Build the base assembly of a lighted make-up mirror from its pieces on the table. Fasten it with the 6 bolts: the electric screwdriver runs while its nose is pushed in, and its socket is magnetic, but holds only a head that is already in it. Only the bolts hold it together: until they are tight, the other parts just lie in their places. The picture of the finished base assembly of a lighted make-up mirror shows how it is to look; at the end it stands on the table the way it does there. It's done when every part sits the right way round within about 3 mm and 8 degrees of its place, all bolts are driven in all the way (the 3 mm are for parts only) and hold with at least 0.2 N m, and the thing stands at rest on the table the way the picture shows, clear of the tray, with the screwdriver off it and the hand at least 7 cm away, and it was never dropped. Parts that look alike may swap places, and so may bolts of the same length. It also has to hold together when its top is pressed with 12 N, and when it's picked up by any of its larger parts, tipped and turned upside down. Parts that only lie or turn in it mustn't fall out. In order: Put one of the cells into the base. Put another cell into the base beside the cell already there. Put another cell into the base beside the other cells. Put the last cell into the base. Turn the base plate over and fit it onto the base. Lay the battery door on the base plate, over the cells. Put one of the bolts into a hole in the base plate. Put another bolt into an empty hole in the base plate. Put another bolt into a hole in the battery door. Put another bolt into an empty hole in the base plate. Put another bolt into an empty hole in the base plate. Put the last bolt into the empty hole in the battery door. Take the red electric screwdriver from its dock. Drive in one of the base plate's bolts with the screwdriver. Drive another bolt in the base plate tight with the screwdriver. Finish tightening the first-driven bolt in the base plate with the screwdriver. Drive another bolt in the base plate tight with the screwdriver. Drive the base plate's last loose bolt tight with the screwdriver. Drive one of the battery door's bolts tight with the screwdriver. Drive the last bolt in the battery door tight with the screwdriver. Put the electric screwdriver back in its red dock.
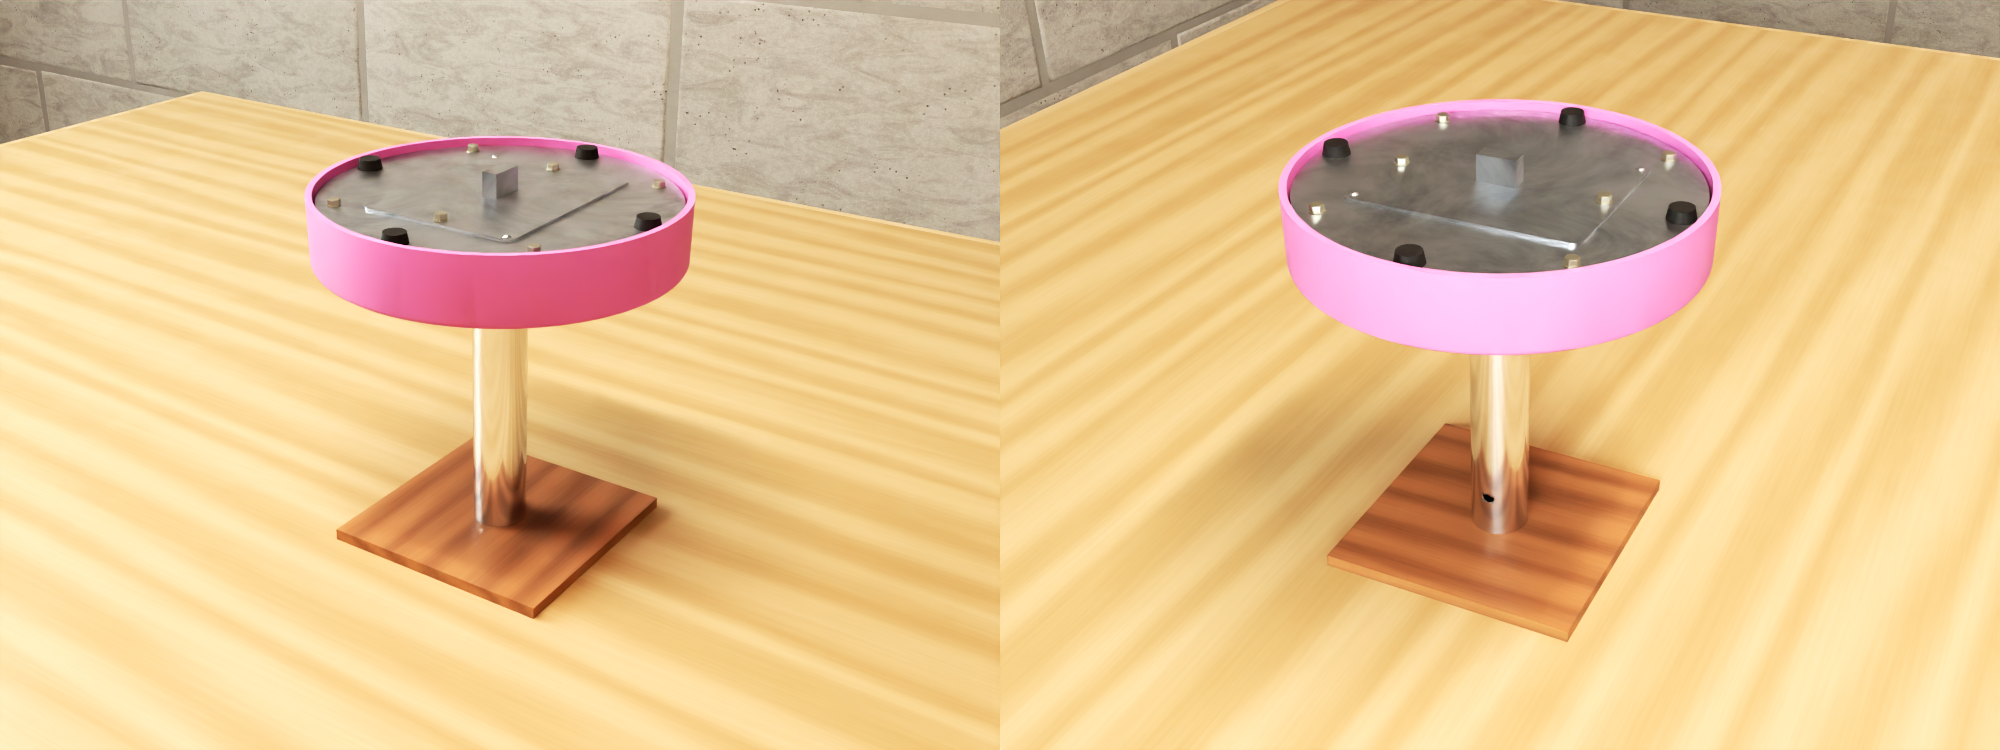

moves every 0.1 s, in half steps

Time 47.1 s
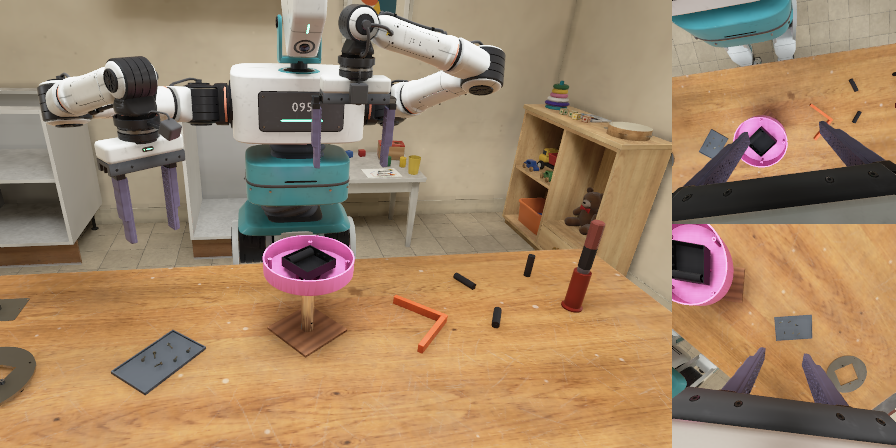C526 R422600437501600501431501428069e368554483 L510578477500600499599500516128e577532504

hold
R498500500500502500500
hold
R500500500
R500500500
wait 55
L504502501500502500470
L518514504500506500500e517498514
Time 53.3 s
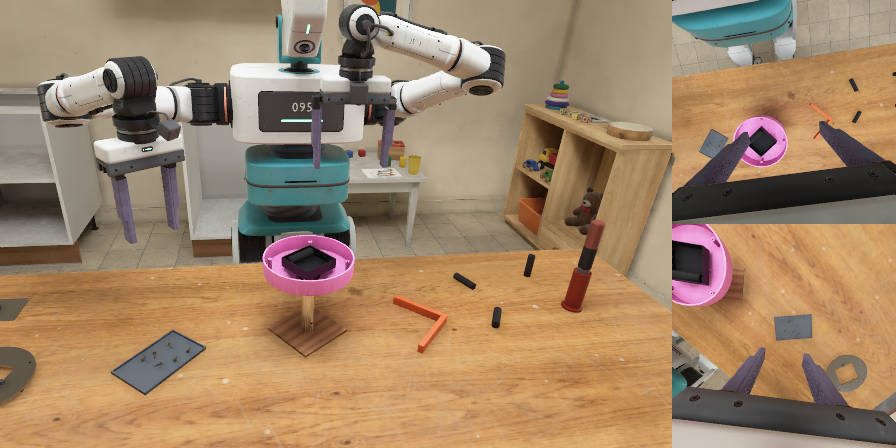C526 R422600437501600501430501428069e368554483 L510579477500600499599500516128e578532504

L533528510500514500500e535500526
L552544516500522500500
L567554520500526500500
L577562522500530500500
L577564522500532500500
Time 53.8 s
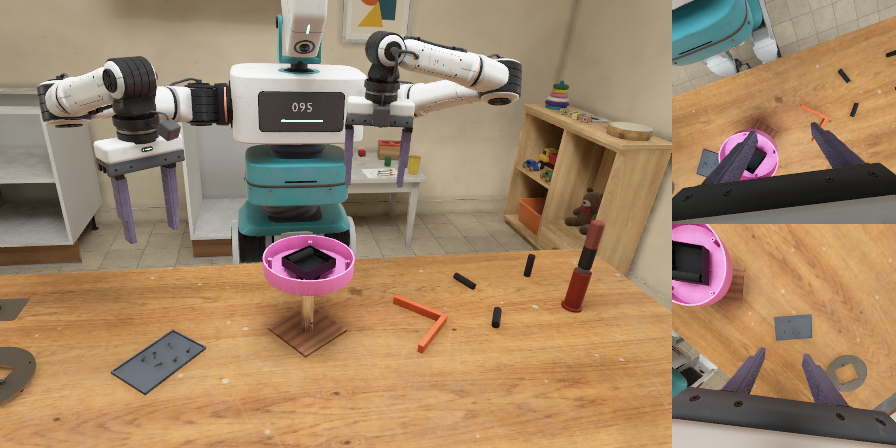C526 R422600437501600501430501428069e368554483 L525591481499600499600501495098e592540513

L577564524500530498500
L577562522500530498500e556544562
L577564522502530498500
L577564522500532498500
L577564524500532498500
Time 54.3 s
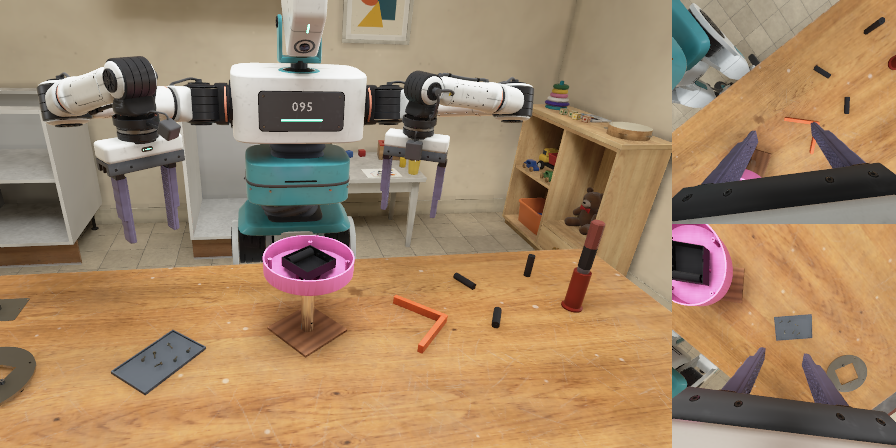C526 R422600437501600501430501428069e368554484 L546609488499600499594500466098e607554531

L579564524500530498500
L579566524500530500500
L579566524500532500500
L577564524500532498500
L577564524500532498500
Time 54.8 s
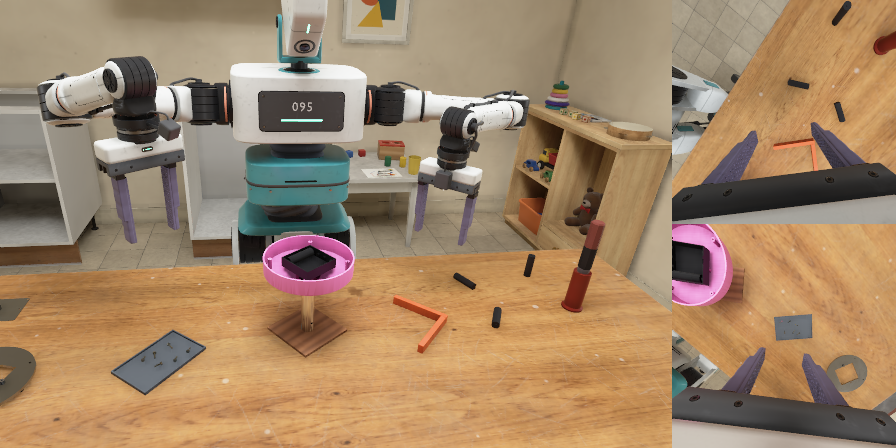C526 R422600437501600501430501428069e368554484 L567627495499600500580500440098e614563554

L577564522500532500500
L575564521498530500500
L571564520498528498500
L564560517500526498500
L547554511500518500500
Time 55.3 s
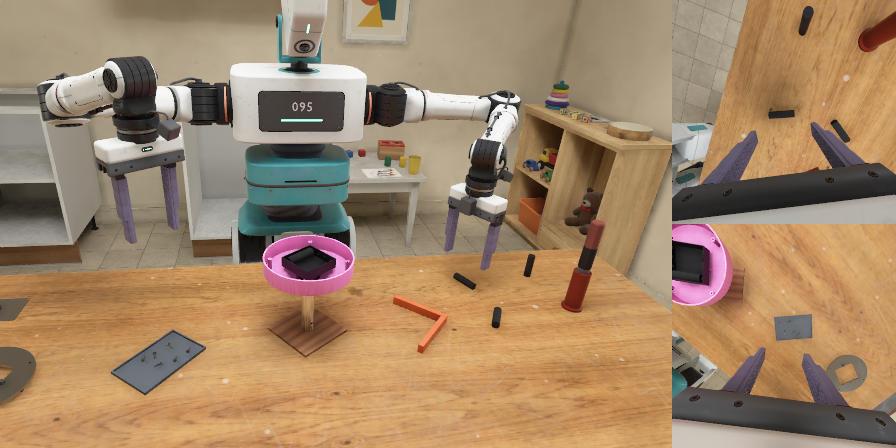C526 R422600437501600501430501428069e368554484 L587645500499600500560501420098e614565569

L525550506498510500500
L512542503
L504534501
L500520500
hold
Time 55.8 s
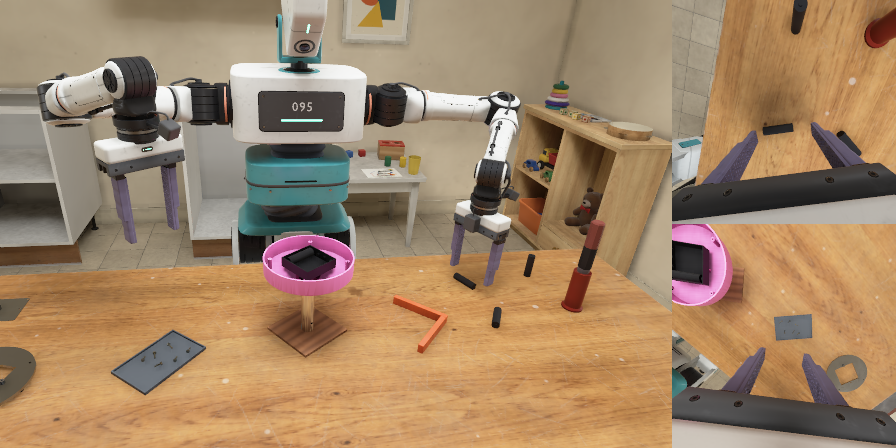C526 R422600437501600501430501428069e368554483 L590655501499600499556500417098e614566570

hold
hold
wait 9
L495502503500500500484
L489506512
L489512514502502500500
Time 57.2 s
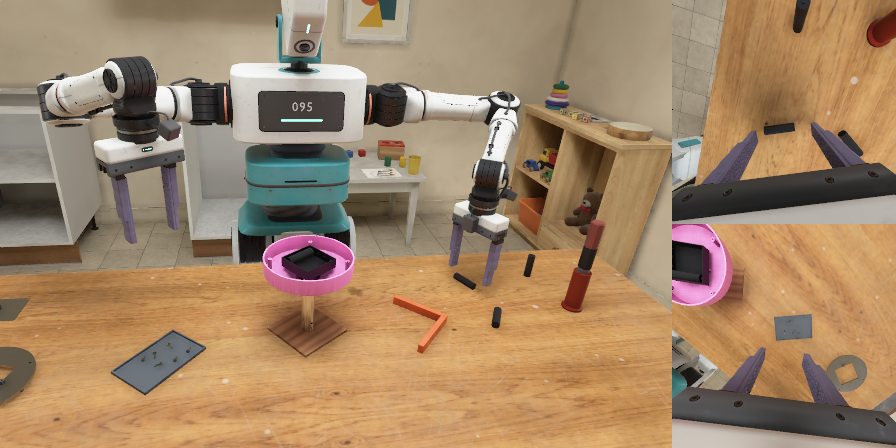C526 R422600437501600501430501428069e368554483 L589656502499600499557500418098e614565570

L492518508
L497520503
L500520500
L500516500
hold
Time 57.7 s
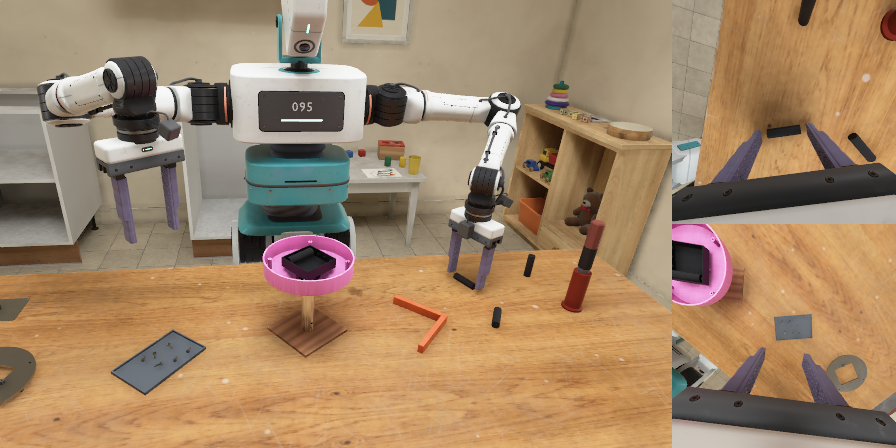C526 R422600437501600501430501428069e368554483 L588661504499600500556501417082e614566569

hold
L500500500500500500460
L500500500500500500460
L500500500500500500460
hold
L500500500500500500460
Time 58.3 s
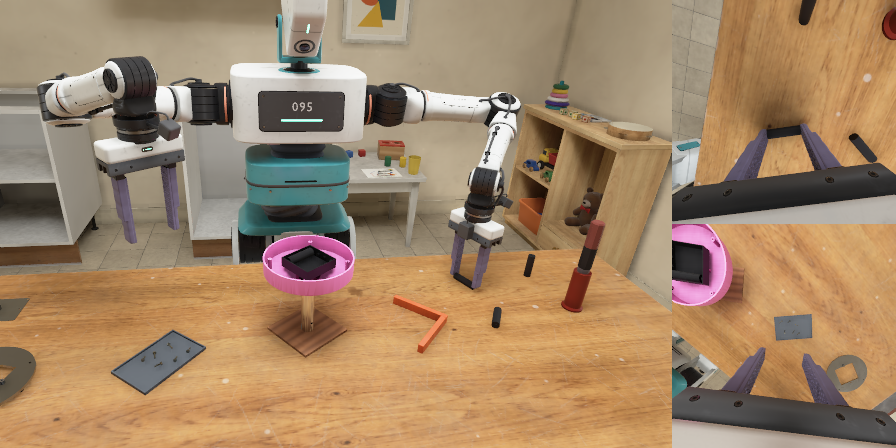C526 R422600437501600501430501428069e368554483 L588661504499600500556501417060e614566569

L500500500500500500490
L500500500500500500490
L500500500500500500490
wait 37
L498486500
L498466500
L489448495500504500500
L472436487500512500500
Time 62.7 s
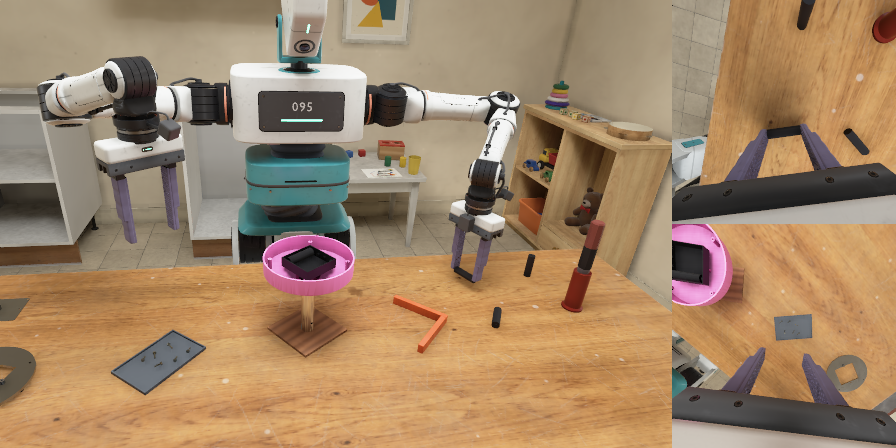C526 R422600437501600501430501428069e368554483 L587654503499600500555500416060e614565570

L450434474500520500500
L432442466500528500500
L421448459500532500500
L418452457502534500500e496494409
Re500500500 L418452457502534500500
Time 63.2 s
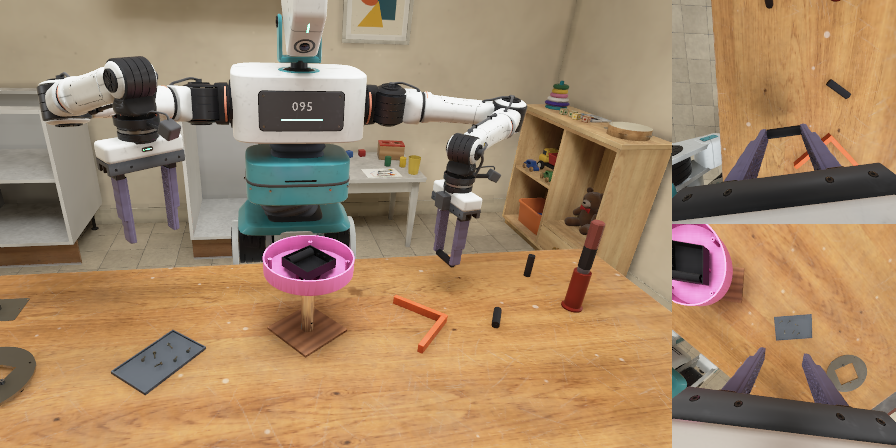C526 R422600437501600501430501428069e368553483 L569638494500600500531500405060e614565554

L418452457500534500500e483486404
Re500506500 L417454458500534500500
L415452458500534502500e468476407
Re502504500 L415454458500534502500
L418452456498534502500e454472414
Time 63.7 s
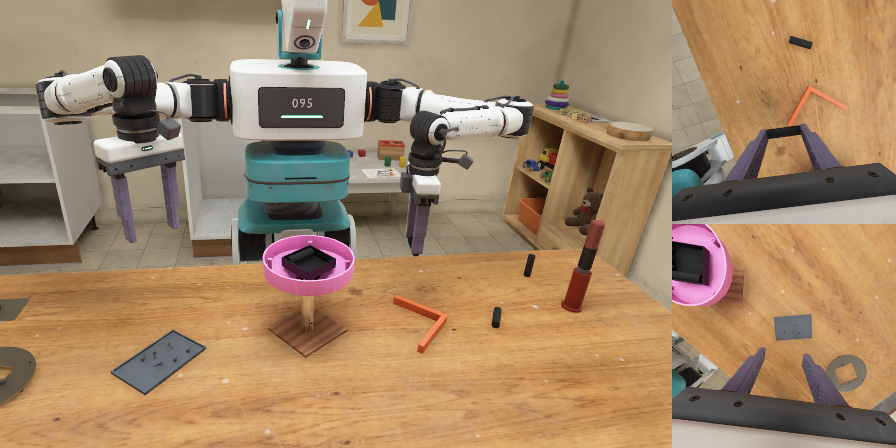C526 R422600437501600501430501428069e368553484 L546625483500600500499500400060e606561527

L417456460500534500500
L415450458500532502500
L415454458500532502500
L416458456500534502500
L414462456498536500500e425474435
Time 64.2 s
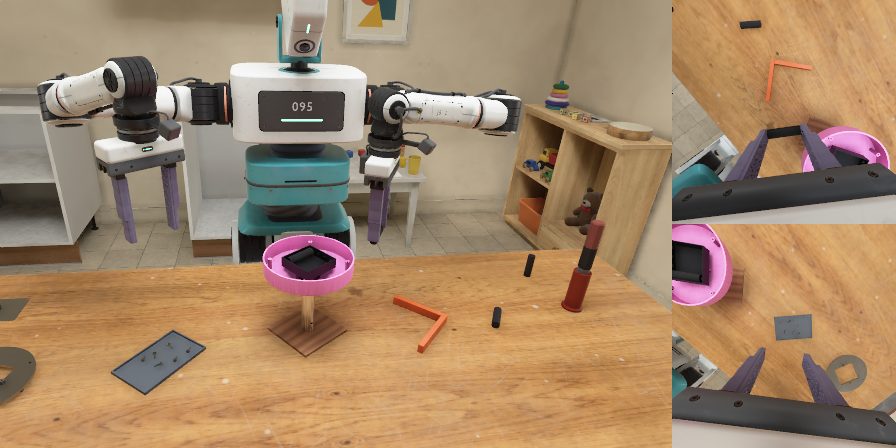C526 R422600437501600501430501428069e368554483 L523612472500600501468501405060e589555505

L412466453498534500500
L410474453498534502500
L410482455500534502500
L414492456498532502500
L420502457498530502500e420494471
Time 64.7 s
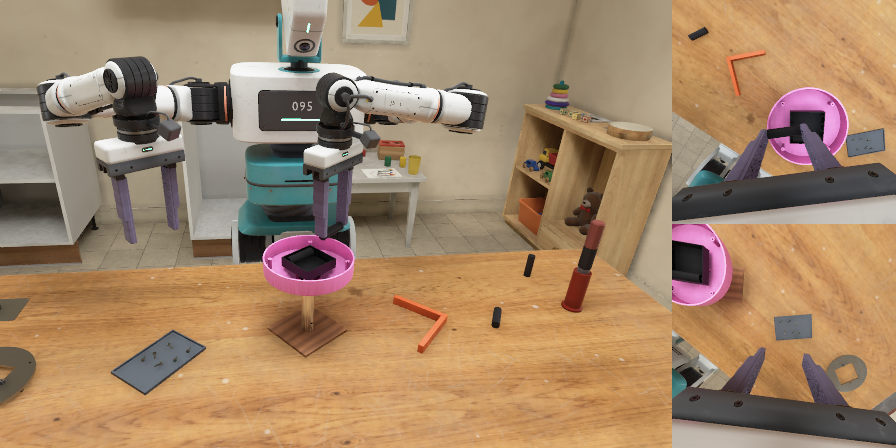C526 R422600437501600501430501428069e368553483 L499606459500600501439501421060e565551491

L438516467498522502500
L462528479498514502500
L484536490
L495538497
L498526500
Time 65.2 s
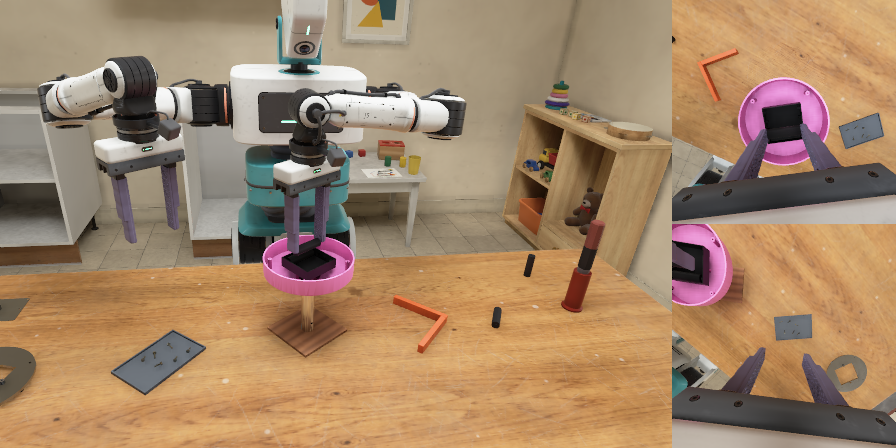C526 R422600437501600501430501428069e368554483 L489613454500600500430500429060e556554488

L500512500
hold
hold
hold
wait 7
L500502500502502498500
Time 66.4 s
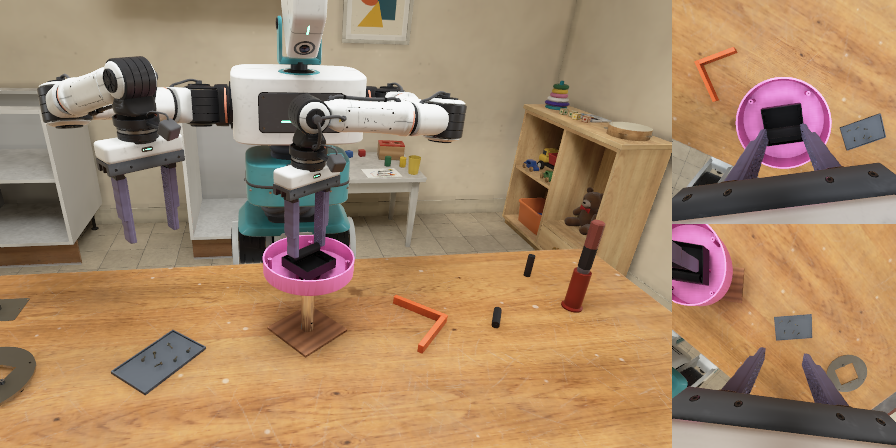C526 R422600437501600501430501428069e368554483 L489615454500600500430500429060e556554488

L500506500508502494500
L498510502509500490500
L498510502506500493500
L498508500
L500506498
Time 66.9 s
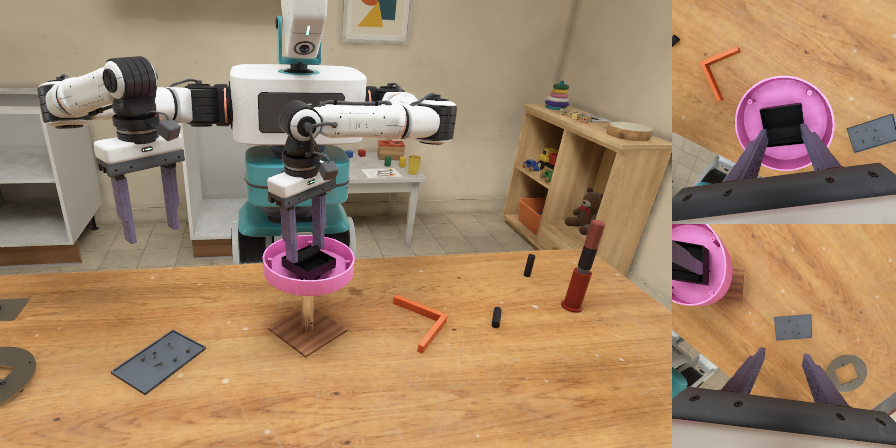C526 R422600437501600501430501428069e368554483 L489617454505600505430507429060e551555486

L498502498
L497500497497500503500
L497500497494500507500
L498502500492500506500
L498502500492500506500
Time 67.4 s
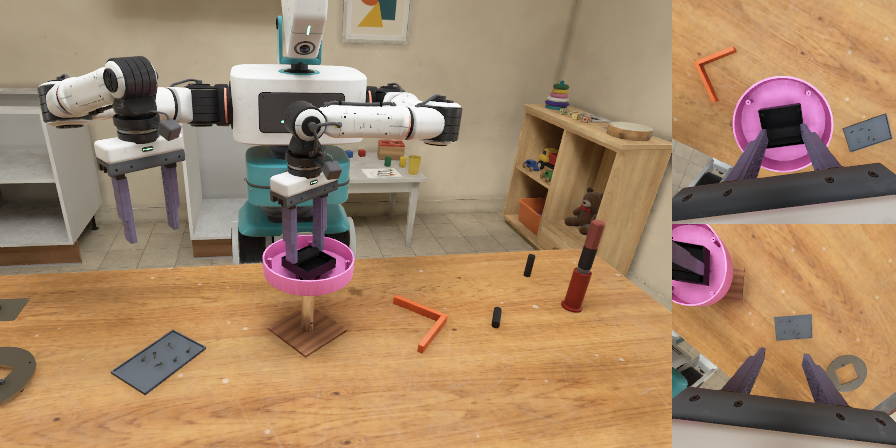C526 R422600437501600501430501428069e368554483 L489618454501600501429502429060e554556487

L498504498
hold
L500506500
L500508500
hold
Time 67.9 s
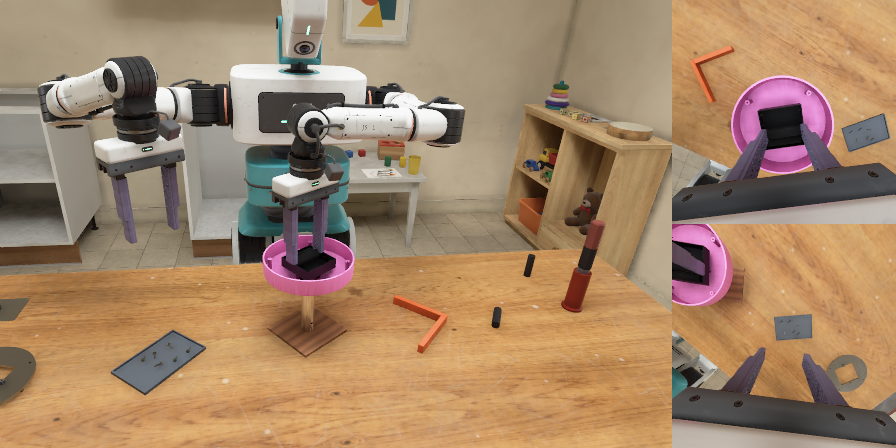C526 R422600437501600501430501428069e368554483 L489619454500600500429500429060e556557487

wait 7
L498504498500500500514
L498504498500500500508
hold
hold
hold
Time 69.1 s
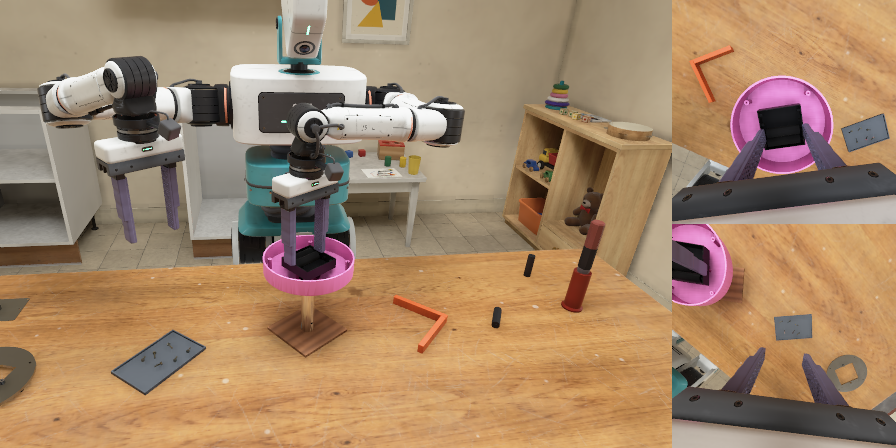C526 R422600437501600501430501428069e368554483 L489618454500600500429500429068e555557487

hold
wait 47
L500502500
L500490500
L502472500500500500530
L522458503500498500500e519474508
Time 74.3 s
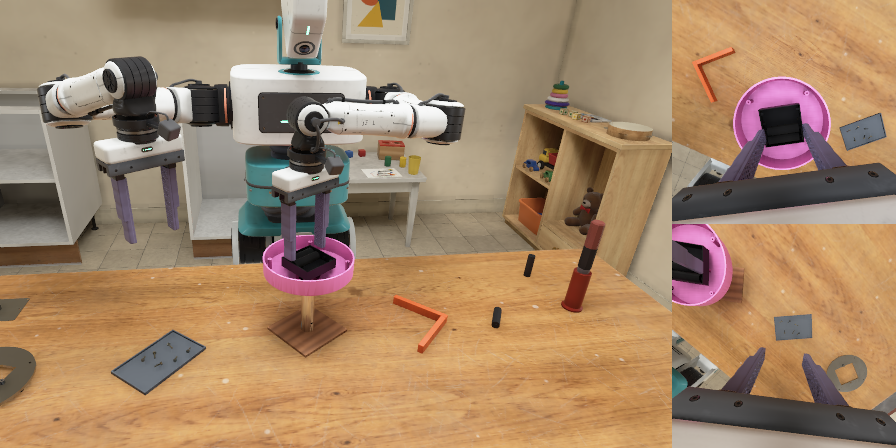C526 R422600437501600501430501428069e368554483 L489615454500600500429500429068e556555487

L552456506500494500500
L579468506500492500500
L593486507500492500500
L599498508500490500500
L600500511502490498500e577500540
